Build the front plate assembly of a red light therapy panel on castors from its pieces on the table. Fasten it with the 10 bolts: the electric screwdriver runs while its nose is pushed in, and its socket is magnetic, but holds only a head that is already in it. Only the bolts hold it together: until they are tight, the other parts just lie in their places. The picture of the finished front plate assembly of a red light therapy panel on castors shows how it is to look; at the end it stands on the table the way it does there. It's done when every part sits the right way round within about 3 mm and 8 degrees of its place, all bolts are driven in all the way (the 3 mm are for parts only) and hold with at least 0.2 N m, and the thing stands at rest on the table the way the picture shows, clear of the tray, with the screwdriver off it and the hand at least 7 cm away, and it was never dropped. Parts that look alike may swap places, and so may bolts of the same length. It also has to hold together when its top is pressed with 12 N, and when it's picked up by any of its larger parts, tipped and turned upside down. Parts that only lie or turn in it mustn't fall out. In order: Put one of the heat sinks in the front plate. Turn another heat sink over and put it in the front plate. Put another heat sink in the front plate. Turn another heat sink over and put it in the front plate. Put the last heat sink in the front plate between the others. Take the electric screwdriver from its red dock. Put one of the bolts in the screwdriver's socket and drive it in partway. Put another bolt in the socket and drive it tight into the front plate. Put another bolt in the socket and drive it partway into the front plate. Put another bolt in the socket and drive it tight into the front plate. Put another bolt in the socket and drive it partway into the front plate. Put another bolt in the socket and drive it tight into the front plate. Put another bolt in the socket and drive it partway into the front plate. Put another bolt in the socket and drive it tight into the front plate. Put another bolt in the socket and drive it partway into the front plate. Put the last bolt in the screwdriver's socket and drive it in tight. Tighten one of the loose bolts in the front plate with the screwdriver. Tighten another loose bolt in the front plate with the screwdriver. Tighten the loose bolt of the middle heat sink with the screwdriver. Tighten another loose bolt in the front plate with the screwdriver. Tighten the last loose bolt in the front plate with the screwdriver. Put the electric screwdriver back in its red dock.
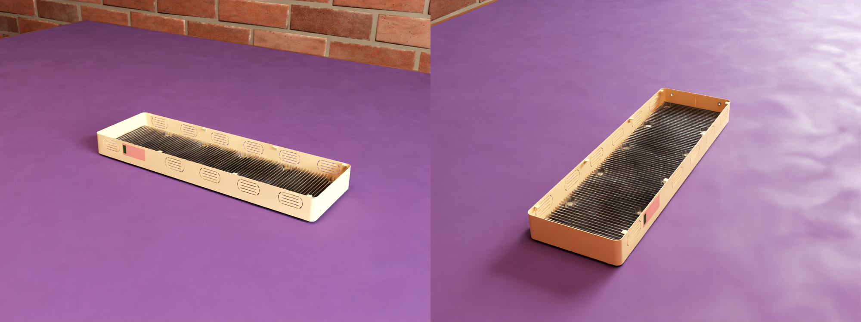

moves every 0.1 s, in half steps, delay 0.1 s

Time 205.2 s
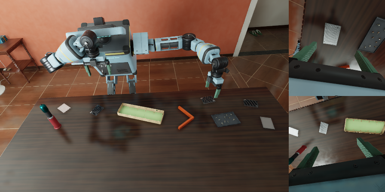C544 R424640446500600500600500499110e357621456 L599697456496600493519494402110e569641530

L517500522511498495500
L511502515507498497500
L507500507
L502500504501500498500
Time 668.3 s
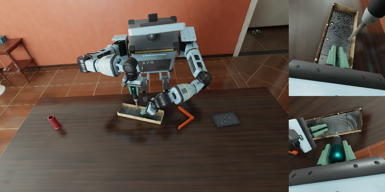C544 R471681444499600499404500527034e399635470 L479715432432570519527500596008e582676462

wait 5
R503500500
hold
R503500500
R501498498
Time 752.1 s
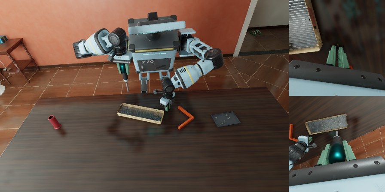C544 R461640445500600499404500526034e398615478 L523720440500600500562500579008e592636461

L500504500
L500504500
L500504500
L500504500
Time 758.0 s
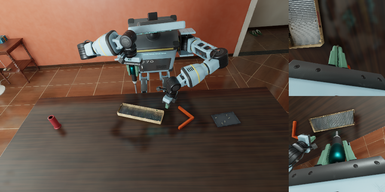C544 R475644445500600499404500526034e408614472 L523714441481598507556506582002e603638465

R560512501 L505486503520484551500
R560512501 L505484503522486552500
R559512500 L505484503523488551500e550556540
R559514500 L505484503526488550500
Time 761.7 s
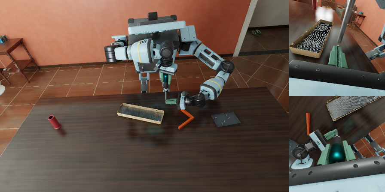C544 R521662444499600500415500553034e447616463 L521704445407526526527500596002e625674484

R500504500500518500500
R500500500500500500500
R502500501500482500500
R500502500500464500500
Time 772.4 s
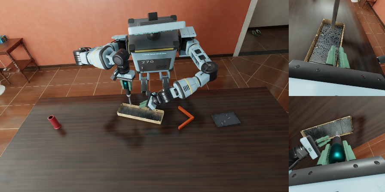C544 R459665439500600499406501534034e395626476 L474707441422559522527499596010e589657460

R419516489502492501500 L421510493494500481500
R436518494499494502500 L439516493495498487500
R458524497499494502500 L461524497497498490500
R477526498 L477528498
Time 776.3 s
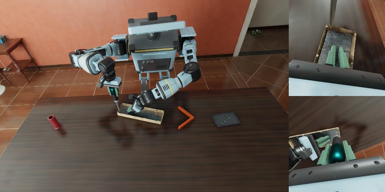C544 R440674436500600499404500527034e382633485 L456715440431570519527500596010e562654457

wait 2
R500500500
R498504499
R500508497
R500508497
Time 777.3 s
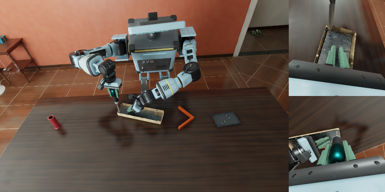C544 R440677436500600499404500527034e382635485 L456715440431570519527500596010e562654457

R500508500
R498508499
R500510500
R500504500
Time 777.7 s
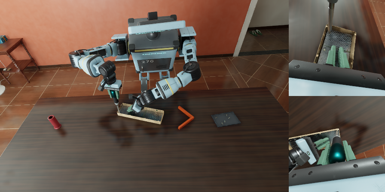C544 R440679436500600499404500527034e381634485 L456715440431570519526500596010e562653458

R500502500
R500502500
R500502500
hold
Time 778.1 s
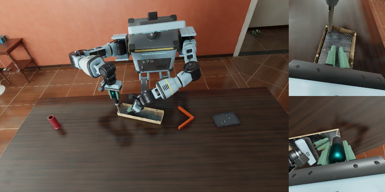C544 R440680436500600499404500527034e381635485 L456715440431570519527500596010e562653457

R500500500
R502500501
hold
R503498500
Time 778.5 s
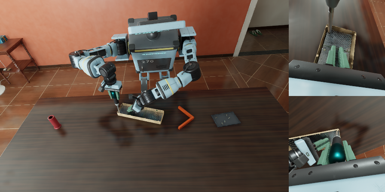C544 R440681436500600499404500527034e381635485 L456715440431570519527500596010e562653457

hold
R500500500
hold
hold
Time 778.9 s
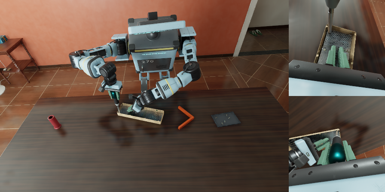C544 R440681436500600499404500527034e381635485 L456715440431570519526500596010e562653457

hold
R500500500
hold
R500500500
R500500500
hold
R500500500
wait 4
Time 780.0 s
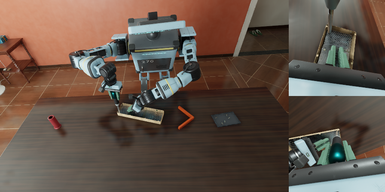C544 R441681436500600499404500527034e381635485 L456715440431570519527500596010e562653457

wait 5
R498498499
hold
R497500500
hold
R497498500
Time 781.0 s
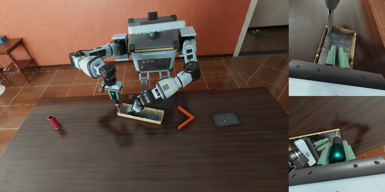C544 R440681436500600499404501527034e381635485 L456715440431570519527500596010e562653457

hold
R500500500
hold
hold
R500500500
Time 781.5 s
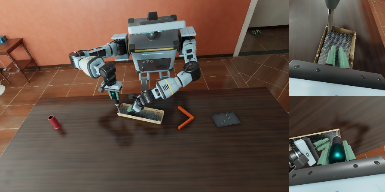C544 R440681436500600499404501527034e381635485 L456715440431570519527500596010e562653457

hold
hold
R500500500
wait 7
R500502500
R500504500
R500508500
R500510500
R500510500
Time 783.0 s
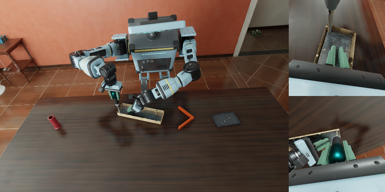C544 R441682436500600499404500527034e381635485 L456715440431570519527500596010e562653457

R500510500
hold
hold
hold
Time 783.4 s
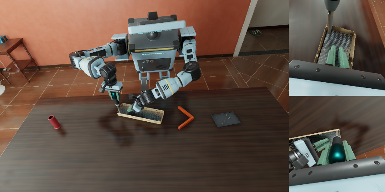C544 R441682436500600499404500527034e381636485 L456715440431570519527500596010e562653457

hold
hold
hold
hold
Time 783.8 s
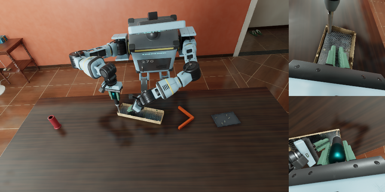C544 R441682436500600499404500527034e381636485 L456715440431570519527500596010e562653457

hold
hold
hold
hold
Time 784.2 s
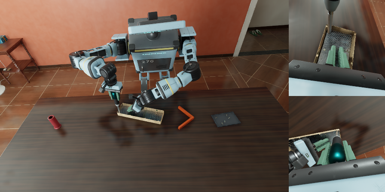C544 R441682436499600499404500527034e381636485 L456715440431570519527500596010e562653457

hold
hold
R500500500
R500496500
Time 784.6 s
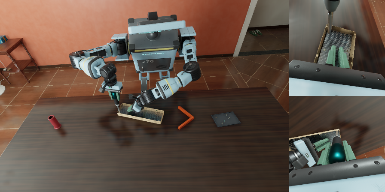C544 R441682436499600499404500527034e381636485 L456715440431570519527500596010e562653457

hold
hold
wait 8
L500502500
L500506500
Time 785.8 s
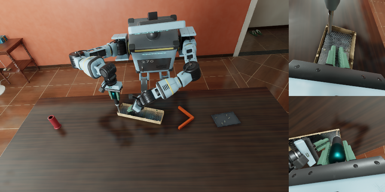C544 R441682436500600499404500527034e381635485 L456715440431570519527500596010e562653457

L500508500
L503508500
L503506500
hold
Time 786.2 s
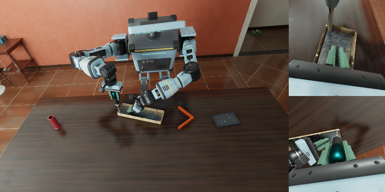C544 R441682436500600499404500527034e381635485 L456716440431570519527500596010e562654458

hold
hold
hold
hold
L501506498
hold
L503508500
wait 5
R500498500
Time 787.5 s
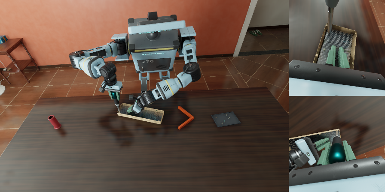C544 R441682436500600499404500527034e381635485 L456716440431570519527500596010e562654458

R499494502
R499490502
R499488502
R498490499
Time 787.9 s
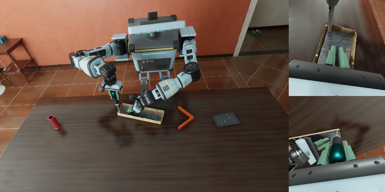C544 R440681436500600499404500527034e381635485 L456716440431570519527500596010e562654458

R500496497
hold
hold
hold
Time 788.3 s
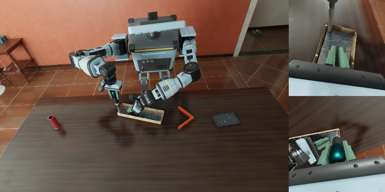C544 R440680436500600499404500527034e381635485 L456716440431570519527500596010e562654458

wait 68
L503506500
R500496500 L503500500
R500490500 L503492500
R502482501 L510480500503496495500
R502478501 L520470499509490494500
R504474501 L540472496517480490500
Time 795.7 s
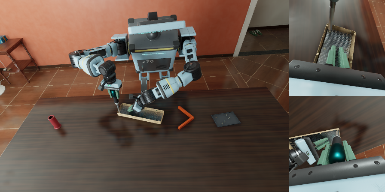C544 R440678436500600499404500527034e381634485 L458713440432571519524498597010e563652457

R512472501 L560478491523470485500
R523474502 L582484492531460480500
R532476503 L597492490536452477503
R541480504 L603496490539448476503e557438513
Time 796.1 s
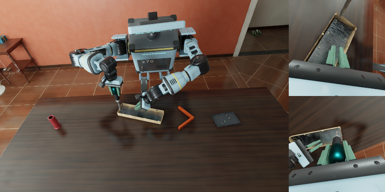C544 R444672436500600499404500527034e383632484 L473709438437576516497477597010e572642457

R548484505e528486478 L603496492539446476496
R553488505 L603494490537444475500
R551488507 L606498489536444474500
R553478505 L605486483532442476500
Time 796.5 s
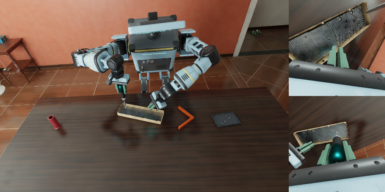C544 R454669437499600499404500527034e389629479 L496708435445582514453456576007e585630461

R552482510 L606494489532442476500e548460526
R551482507 L605492491531440478500e556476528
R551482504e537480482 L605492491528440478500e564490528
R553484505 L604494488526438477500e565500529
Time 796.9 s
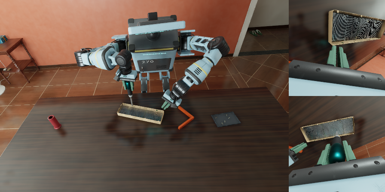C544 R466666439499600499404500527034e397626474 L519706433454588511419453535007e597621467

R554484506 L603496490525436478500e562506529
R553484508 L602498491524436480500e561510531
R551484507 L603496492522436479500e560514533
R553484505 L603496490521436481500e557518533
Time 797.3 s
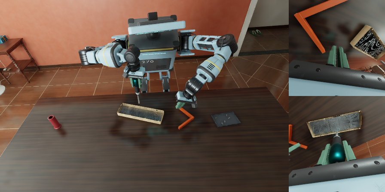C544 R478662440499600499404500527034e406622470 L542705430464593508408466483007e611622473

R554486506 L602496487519434479500e553522533
R554484506 L602496487517434480500e550526533
R554484506 L604498488515434482500e546528535
R553482505 L602500487513434482500e539526532
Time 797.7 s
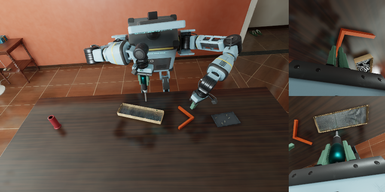C544 R490659441499600499404500527034e416619466 L565704428475597506425484436007e624627481

R550482506 L600502483511432481500
R551480504 L601506476510430483500e519510518
R551484504e547484496 L597514473507432483500e518522513
R553484505 L599518474504432483500
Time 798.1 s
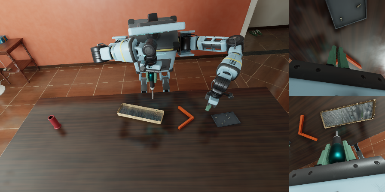C544 R501656443499600499404500527034e427617464 L588705423485599503466498406007e631631487

R554484506 L601516476503432485500
R553486508 L598518479502434487500
R551484507 L584516478500442486500e506518502
R544486507 L566518483501454488500
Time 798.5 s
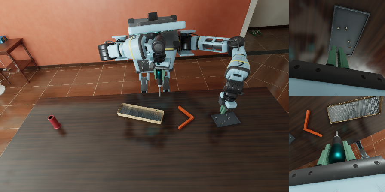C544 R513652444499600499404500527034e439614464 L609709418495600501516501401007e633634489

R537490507 L546522486500468493500
R527494504 L525520493499482494500
R518492503 L510514497
hold
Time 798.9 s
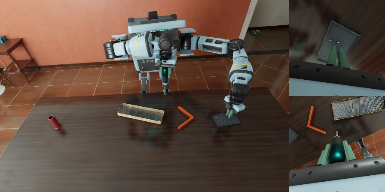C544 R520651445499600499404500527034e447611465 L618713416500600500537500407007e633637488

L498502499500500500500
R500498500
hold
hold
hold
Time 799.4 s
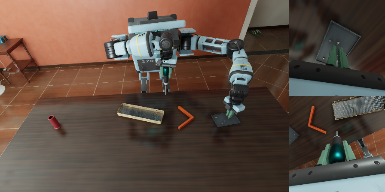C544 R521650445500600499404500527034e448611465 L618714415500600500537500407007e633638488

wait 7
L501508498500502500500
L501516498500504500500
L500520497
L498518499
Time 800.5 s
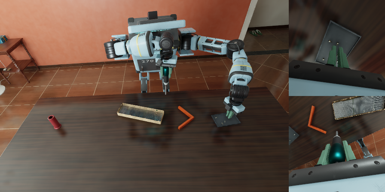C544 R521650445499600499404500527034e448611465 L618715415500600500536500407007e633638488

L498516499
L500514500
L500512500
L500508500
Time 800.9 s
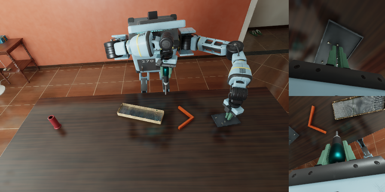C544 R521650445499600499404500527034e448611465 L618719415500600500535500406007e632640487

L500504500
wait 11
L502502501
L502502504
hold
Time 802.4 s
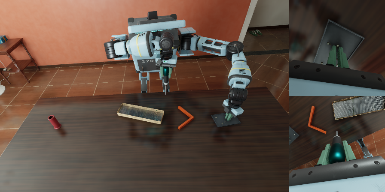C544 R521650445500600499404500527034e448611465 L618720415500600500535500406007e632641486

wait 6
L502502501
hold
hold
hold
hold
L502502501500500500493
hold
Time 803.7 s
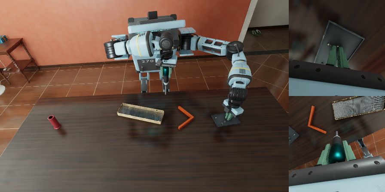C544 R521650445500600499404500527034e448611465 L618720415500600500535500406007e633641487

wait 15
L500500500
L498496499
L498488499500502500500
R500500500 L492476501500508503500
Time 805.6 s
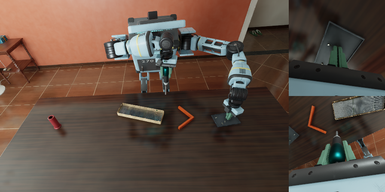C544 R521650445499600499404500527034e448611465 L618720416500600500535500406002e633640487

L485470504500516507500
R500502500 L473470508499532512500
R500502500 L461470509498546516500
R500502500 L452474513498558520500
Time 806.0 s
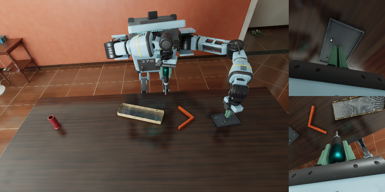C544 R521651445500600499404500527034e448611465 L615714416495600500522501402003e634639489

R500502500 L441480517497566525500
R500502500 L437482519494568525500e502502504
R500502500e498502499 L438480518492570526500
R500502500 L438480518488568528500e503506502
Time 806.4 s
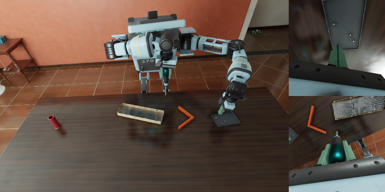C544 R521652445499600499404500527034e448611464 L602709420479598504474498403002e635639490

R500504500 L441484522486566530500
R503496500 L440472516481566531500
L442480520479566529500
R500502500 L443480518476564530500
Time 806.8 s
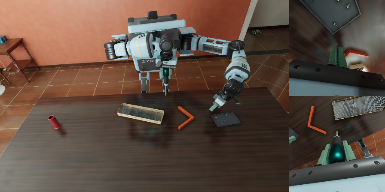C544 R521652445500600499404500527034e448612464 L589704424462592509432478430002e636641491

R500502500 L442480516474562530500
R500502500 L441482514470560532500
R499502502 L441484517469558534500
R499502502 L440490519466556535500e498516499
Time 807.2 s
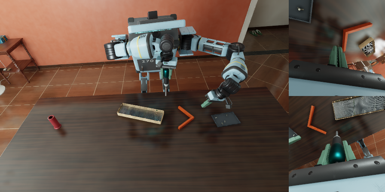C544 R521653445500600499404500527034e448613464 L576700428446583513417450475002e636645491

R500502500 L440498519463554535500
R500502500 L441504517459552534500
L441508517457550536500
R500500500 L441508517456548538500
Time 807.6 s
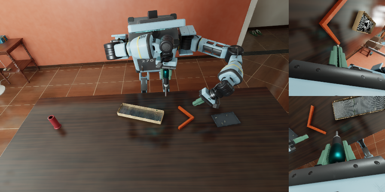C544 R521654445499600499404500527034e448613464 L563699432432571517433430525002e635650490

R499502502 L440512519453546538500
R499502502 L440512519449542537500
R500502500 L441510517449538537500
R500502500 L441508517449536537500e489540495
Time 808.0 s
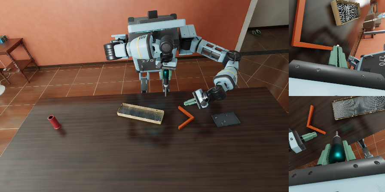C544 R521655445499600499404500527034e447613464 L550702436420556520470433568002e634659490

L441508517446534538500
R500500500 L440506519445532540500
R502500501 L442506520445528540500
L445508520450522536500
